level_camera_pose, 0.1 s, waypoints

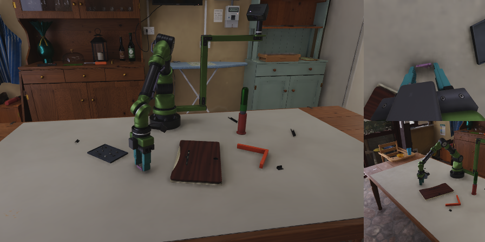R -152 489 809, -4 100 -2, -64 0 77, 47. Camera 507, 0 36 93, 100 0 0
R462622452496600498436500577047

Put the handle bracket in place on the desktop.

R462623452
